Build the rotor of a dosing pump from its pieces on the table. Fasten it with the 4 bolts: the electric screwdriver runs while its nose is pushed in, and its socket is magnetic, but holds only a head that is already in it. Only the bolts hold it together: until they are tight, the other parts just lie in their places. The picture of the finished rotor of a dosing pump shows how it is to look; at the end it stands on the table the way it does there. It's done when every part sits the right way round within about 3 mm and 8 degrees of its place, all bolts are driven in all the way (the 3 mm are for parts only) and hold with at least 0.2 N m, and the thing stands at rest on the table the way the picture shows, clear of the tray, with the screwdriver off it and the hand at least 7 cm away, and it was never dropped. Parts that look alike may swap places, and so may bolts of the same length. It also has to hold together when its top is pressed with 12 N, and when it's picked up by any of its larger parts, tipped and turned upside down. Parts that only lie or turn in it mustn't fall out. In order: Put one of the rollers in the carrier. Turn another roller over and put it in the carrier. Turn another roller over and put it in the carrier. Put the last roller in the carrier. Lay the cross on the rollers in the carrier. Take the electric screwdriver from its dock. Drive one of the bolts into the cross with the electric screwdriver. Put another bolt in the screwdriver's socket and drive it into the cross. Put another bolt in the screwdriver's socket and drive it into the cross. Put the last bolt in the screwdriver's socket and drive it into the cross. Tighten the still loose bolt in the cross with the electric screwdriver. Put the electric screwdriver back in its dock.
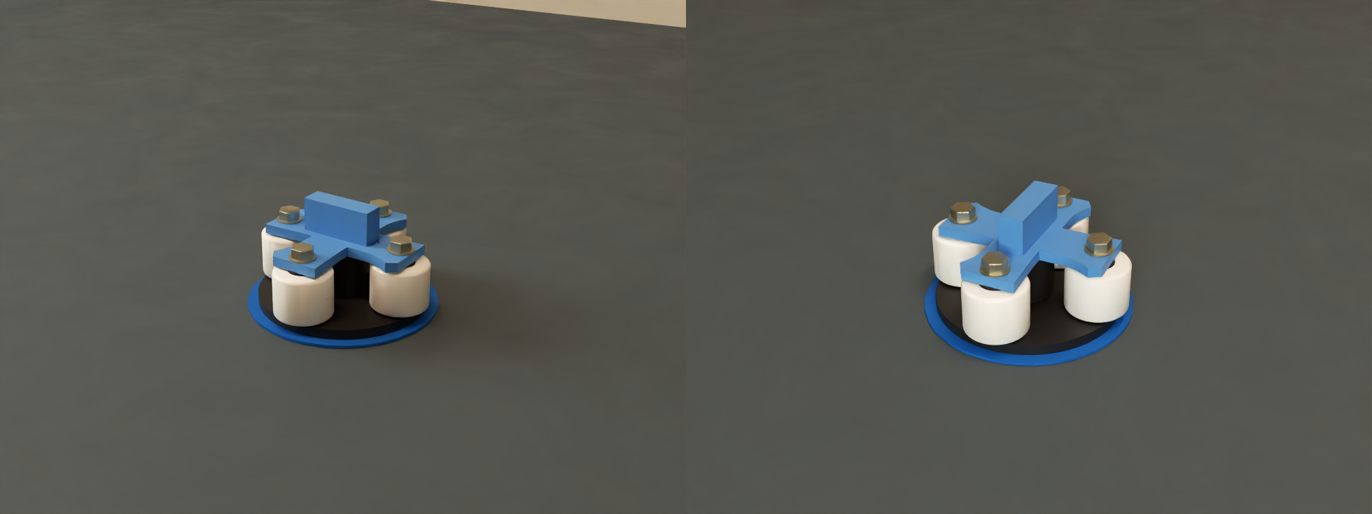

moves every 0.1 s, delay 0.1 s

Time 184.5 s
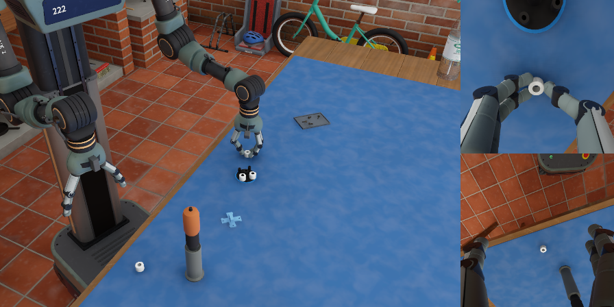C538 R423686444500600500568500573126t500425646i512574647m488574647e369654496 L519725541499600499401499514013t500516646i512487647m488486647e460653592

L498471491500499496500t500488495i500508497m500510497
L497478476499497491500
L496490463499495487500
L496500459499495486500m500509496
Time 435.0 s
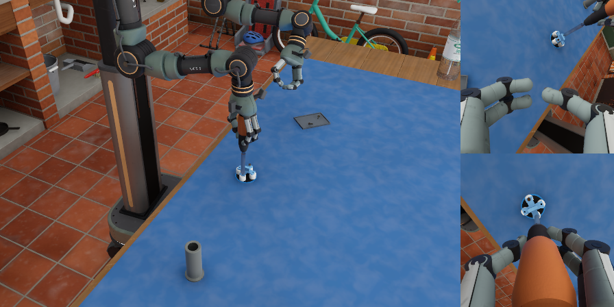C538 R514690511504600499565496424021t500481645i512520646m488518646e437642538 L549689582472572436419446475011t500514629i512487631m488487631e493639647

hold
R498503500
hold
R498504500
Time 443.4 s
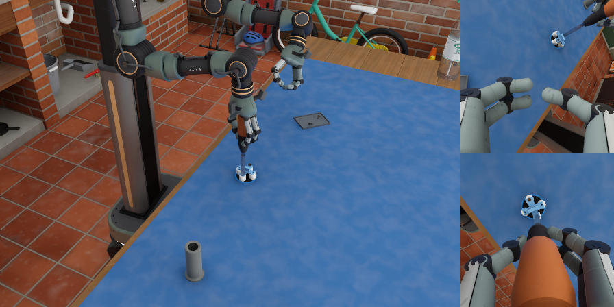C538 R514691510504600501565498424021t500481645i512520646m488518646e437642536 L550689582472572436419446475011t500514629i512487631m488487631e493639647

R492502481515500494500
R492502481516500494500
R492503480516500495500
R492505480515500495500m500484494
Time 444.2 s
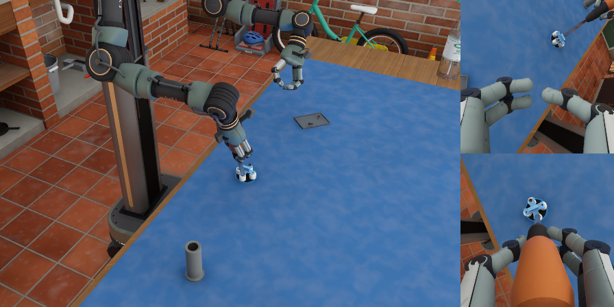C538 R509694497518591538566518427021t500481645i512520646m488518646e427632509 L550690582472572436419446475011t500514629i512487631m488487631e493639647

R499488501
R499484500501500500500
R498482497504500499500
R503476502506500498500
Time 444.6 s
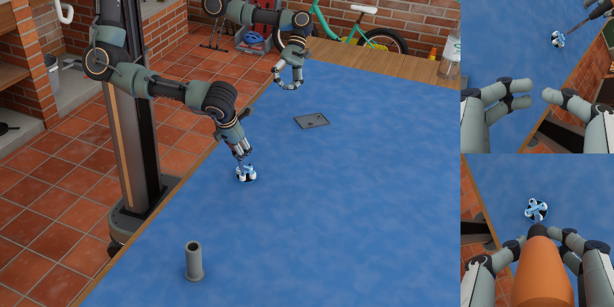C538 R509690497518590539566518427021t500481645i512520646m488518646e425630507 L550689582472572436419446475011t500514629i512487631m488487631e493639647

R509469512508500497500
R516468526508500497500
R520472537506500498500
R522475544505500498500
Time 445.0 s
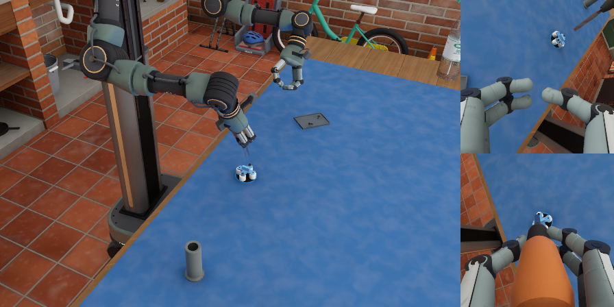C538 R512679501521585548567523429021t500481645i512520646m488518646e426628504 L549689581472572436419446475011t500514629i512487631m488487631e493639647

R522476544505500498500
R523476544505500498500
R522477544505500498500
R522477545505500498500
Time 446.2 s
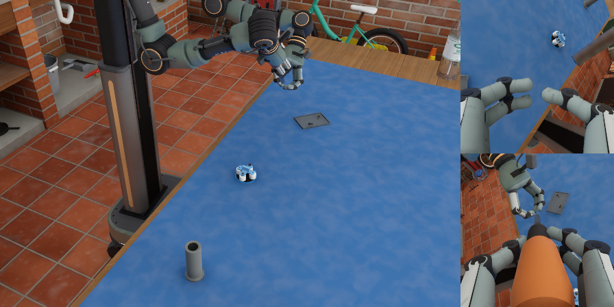C538 R540654551526573563568532435021t500481645i512520646m488518646e454639540 L550690582472572436419446475011t500514629i512487631m488487631e493639647

hold
hold
hold
hold
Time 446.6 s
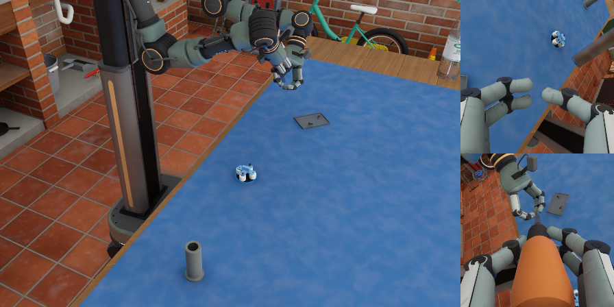C538 R540654551526573563569532435021t500481645i512520646m488518646e454639540 L550690582472572436419446475011t500514629i512487631m488487631e493639647

hold
hold
hold
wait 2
Rt500524489
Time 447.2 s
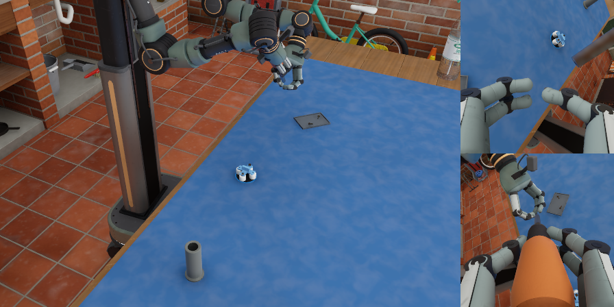C538 R540654551526573563569532435021t500481645i512520646m488518646e454639540 L550690582472572436419446475011t500514629i512487631m488487631e493639647

Ri500479491
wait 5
B500500499
B503496489
B508490472
B513483455
R499500495 B515480444
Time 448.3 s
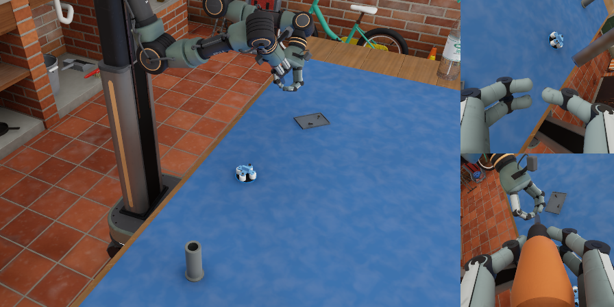C538 R538653547529573562566532432021t500481645i512520646m488518646e452639537 L549689577470571437418446479011t500514629i512487631m488487631e495639643

B515479444
B513483454
B508490472
hold
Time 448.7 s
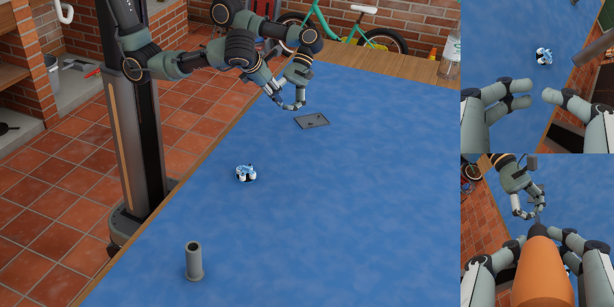C538 R530654519538572558555533423021t500481645i512520646m488518646e443639526 L545690547460572443416446491011t500514629i512487631m488487631e501639624

hold
hold
hold
hold
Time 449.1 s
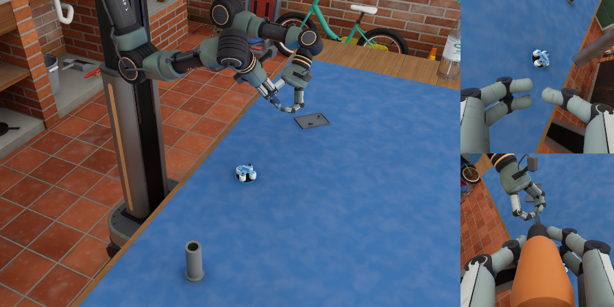C538 R528653520539573557554532422021t500481645i512520646m488518646e442639525 L544689547459572443416446493011t500514629i512487631m488487631e502639622

hold
hold
hold
hold
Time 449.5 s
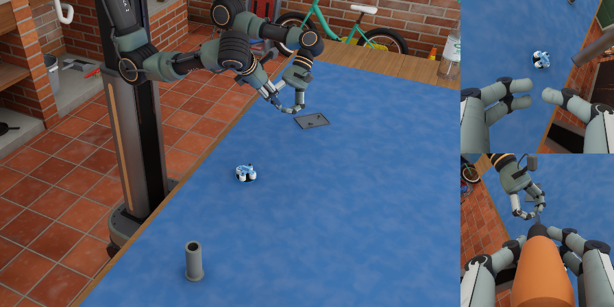C538 R528654518539572557554532422021t500481645i512520646m488518646e442639525 L544690546459572443416446492011t500514629i512487631m488487631e502639622

hold
hold
hold
hold
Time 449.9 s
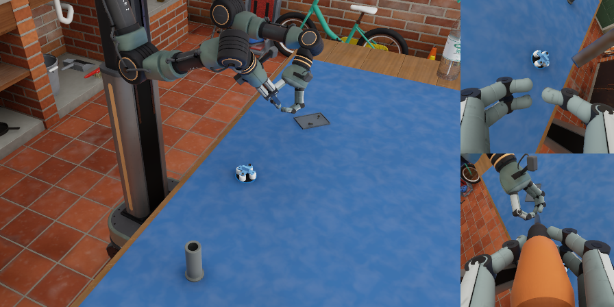C538 R528654519539573557554532422021t500481645i512520646m488518646e442639525 L544690546459572443416446492011t500514629i512487631m488487631e502639622

hold
hold
hold
hold
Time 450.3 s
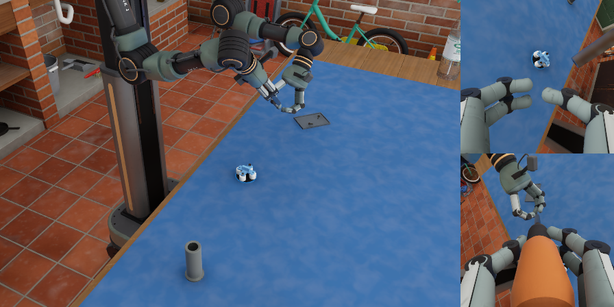C538 R528654518539573557554532422021t500481645i512520646m488518646e442639525 L544690546459572443416446492011t500514629i512487631m488487631e502639622

hold
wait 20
L502495504
L506489509500501499500
L512487517498507493500
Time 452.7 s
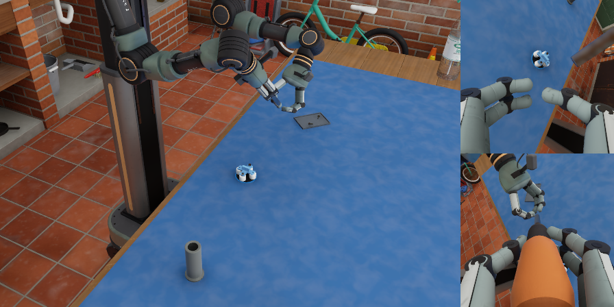C538 R528654518539573557554532422021t500481645i512520646m488518646e442639525 L545688547460572443416447492011t500514629i512487631m488487631e502639622

L518491525495516485500
L521499529493526477500
L521507528492533472500
L518513524493535472500
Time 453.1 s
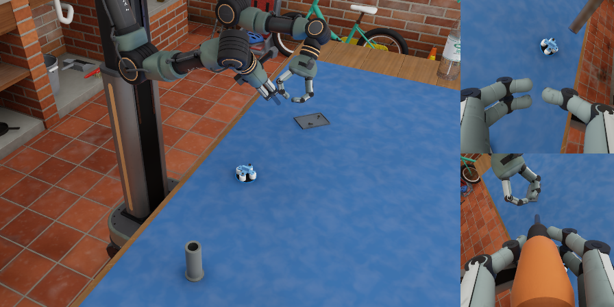C538 R528654519539573557554532422021t500481645i512520646m488518646e442639525 L553687557463577448407470521011t500514629i512487631m488487631e506639628

L518515523494537472500
L518515522495539472500
L518515523496540473500
L518516522497541476500
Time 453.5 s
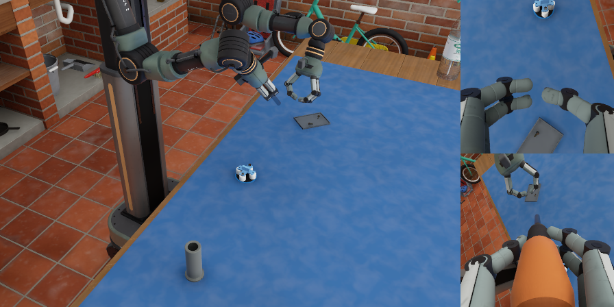C538 R528654518539573557554532422021t500481645i512520646m488518646e442639525 L562694567471587459427508568011t500514629i512487631m488487631e509638631

L519516522498542477500
L518514522499542479500
L518515524500544479500
L518515523500544481500
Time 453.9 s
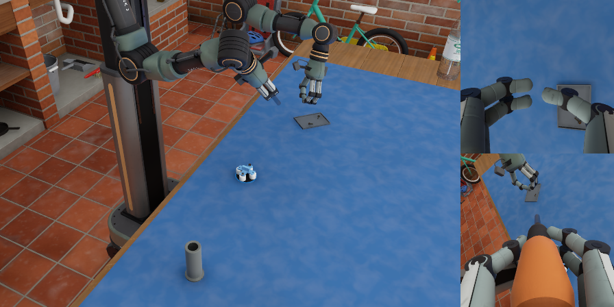C538 R528654519539573557554532422021t500481645i512520646m488518646e442639525 L570701576479594472486525596011t500514629i512487631m488487631e512638632

L517516523502544483500
L519516524503545484500
Rm500484495 L519516523504544486500
L519518523505546487500
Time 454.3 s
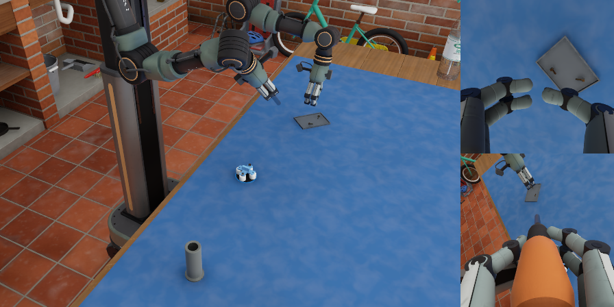C538 R528654519539573557554532422021t500481645i512520646m488518646e442639525 L579708586488598485551519584011t500514629i512487631m488487631e515636632

L518520523506547489500
Rm500484494 L515525520507541491500
L513530517506533493500
L508530511504523496500
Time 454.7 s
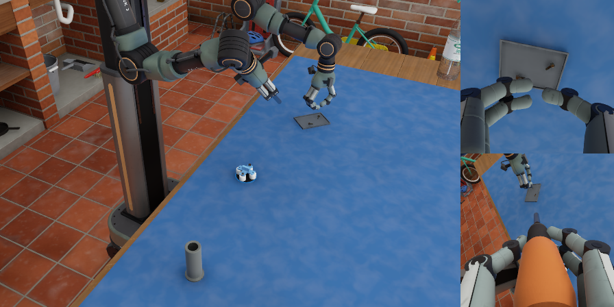C538 R528654519539573557554532422021t500481645i512520646m488518647e442639525 L587718595497600498592504539011t500514629i512487631m488487631e519634631

L504524505502511498500
L500515501
hold
hold
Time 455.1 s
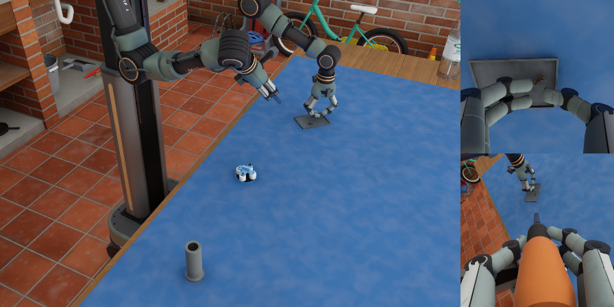C538 R528654519539573557554532422021t500481645i512520646m488518647e442639525 L589727597499600501597501525011t500514629i512487631m488487631e525631627

hold
hold
hold
hold
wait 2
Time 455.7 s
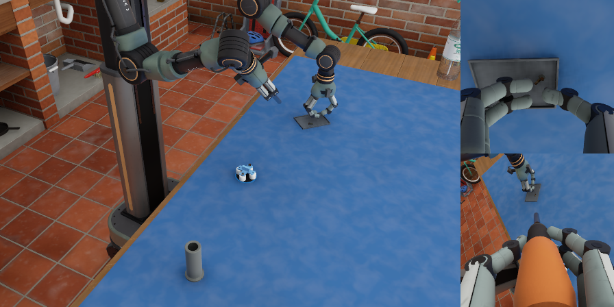C538 R528654519539573557554532422021t500481645i512520646m488518647e442639525 L588727597499600501597500525011t500514629i512487631m488487631e524631627

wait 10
Rm500483493
Ri500479492
hold
hold
hold
hold
hold
L499499501
L499502501
L499504500
L499505500
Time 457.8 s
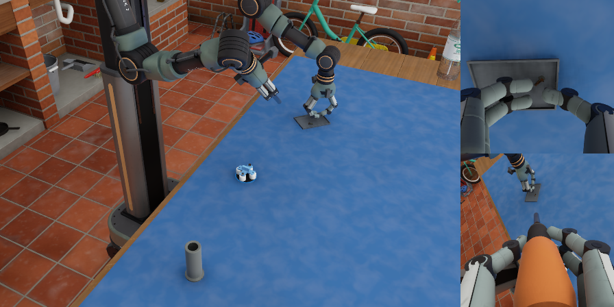C538 R528654519539573557554532422021t500481645i512520646m488518646e442639525 L588728597499600501597500525011t500514629i512487631m488487631e525631627

L499505500
L499505501
L498505501
hold
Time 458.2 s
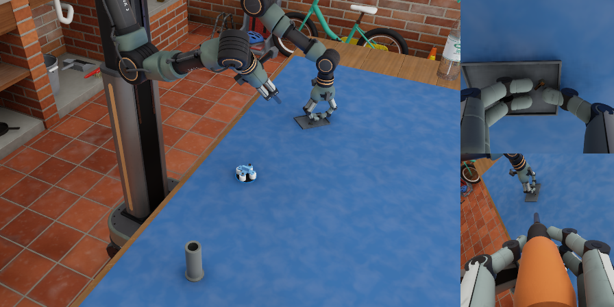C538 R528654519539573557554532422021t500481645i512520646m488518646e442639525 L589731597499600501597500525011t500514629i512487631m488487631e527629625

hold
Lt500497501i500503500m500504500
L498500501t500496501i500505500m500505500
Lt500496501m500505500
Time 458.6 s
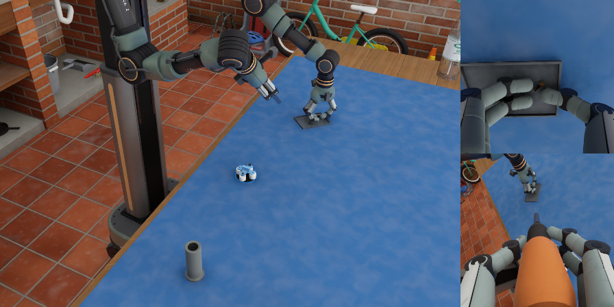C538 R528654519539573557554532422021t500481645i512520646m488518646e442639525 L589731597500600501597500525007t500512629i512488631m488488631e528628624

Lt500496501i500505500m500505500
Li500505500m500505500
Lt500497500i500505500
Lt500499499i500502499m500502499
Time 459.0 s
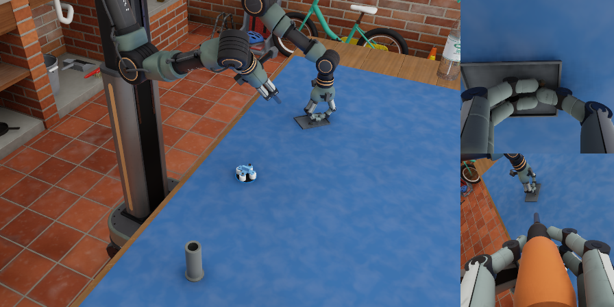C538 R528654519539573557554532422021t500481645i512520646m488518646e442639525 L589731597500600501597500525000t500508629i512494631m488494631e528628624

Lt500495497i500504498m500504498
Lt500498499i500501499m500502499
Lt500498499
Lt500498499i500502499
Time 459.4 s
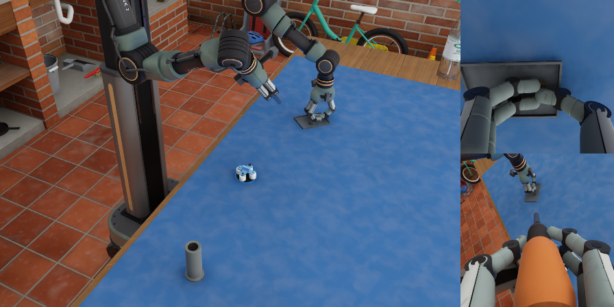C538 R528654519539573557554532422021t500481645i512520646m488518646e442639525 L588732597500600501597500525000t500506629i512495630m488496630e528628624

L499496501
L499493501
L499491500
L498491500
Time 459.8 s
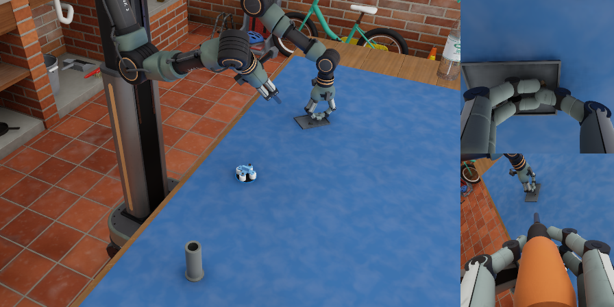C538 R528654519539573557554532422021t500481645i512520646m488518646e442639525 L588730597499600501597500525000t500506629i512495630m488496630e527629625

L499491500
L499492501
L499493500
hold
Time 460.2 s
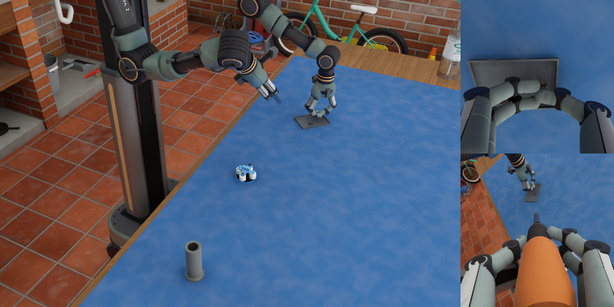C538 R528654519539573557554532422021t500481645i512520646m488518646e442639525 L589727597500600501597500525000t500506629i512495630m488496630e525631627

hold
hold
hold
L499499501
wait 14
L499496500
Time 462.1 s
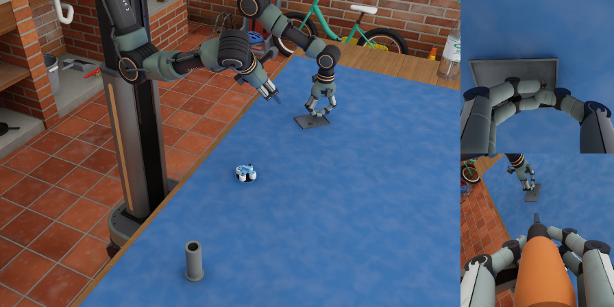C538 R528654519539573557554532422021t500481645i512520646m488518646e442639525 L588727597499600501597500525000t500506629i512495630m488496630e524631627

L499489500
L497480498501497501500
L494470494503487504500
L490465487505476507500
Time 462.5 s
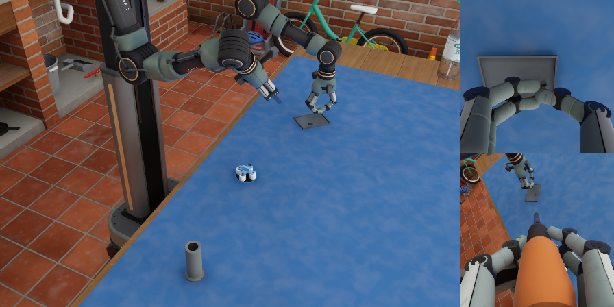C538 R528654519539573557554532422021t500481645i512520646m488518646e442639525 L588722596498600502596501528000t500506629i512495630m488496630e522632629

L486469481507466510500
L482476478509460513500
L480482477510459514500
L481483477510458514500
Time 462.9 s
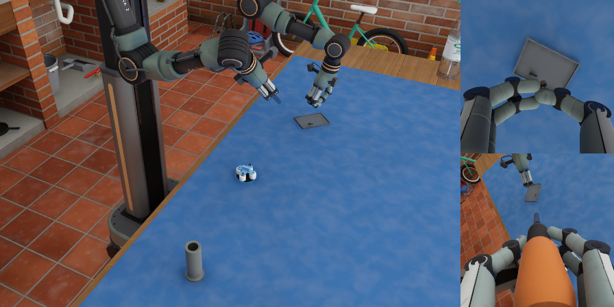C538 R528654519539573557554532422021t500481645i512520646m488518646e442639525 L582710589480598507569508572000t500506629i512495630m488496630e524630623

L480483477509457514500
L480482478509457514500
L480483479509458513500
L480483479510457513500
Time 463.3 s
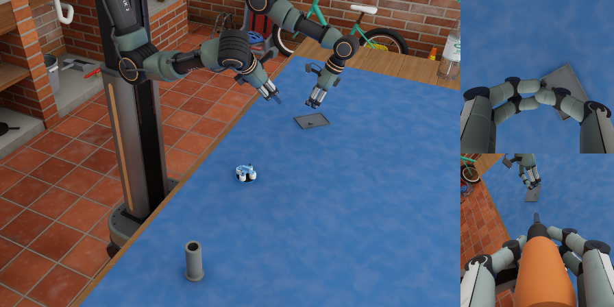C538 R528654519539573557554532422021t500481645i512520646m488518646e442639525 L573704579458591501514505599000t500506629i512495630m488496630e531623615

L479484480510457514500
L478484479509457514500
L478485479509457513500
L478484479509457513500
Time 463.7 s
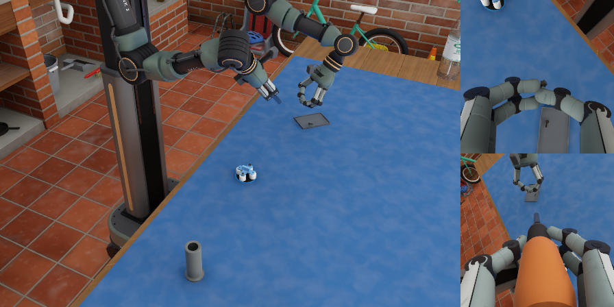C538 R528654518539573557554532422021t500481645i512520646m488518646e442639525 L565697569446582483454488588000t500506629i512495630m488496630e530624616

L478484480509457514500
L477485480509457514500
L477484479509457514500
Rt500523489 L477486479509459513500
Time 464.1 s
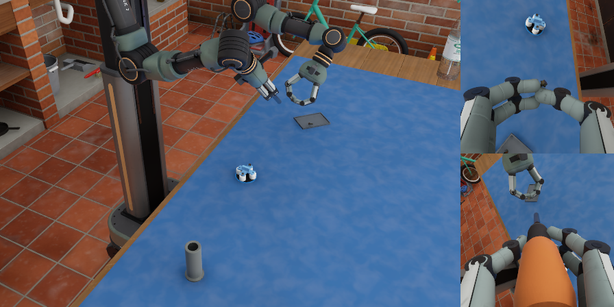C538 R528654519539573557554532422021t500481645i512520646m488518646e442639525 L555691560449576460416465543000t500506629i512495630m488496630e519633622

L478492478508464512500
L480500478506471510500
Rm500482492 L484506482503482506500
L490508488501493502500
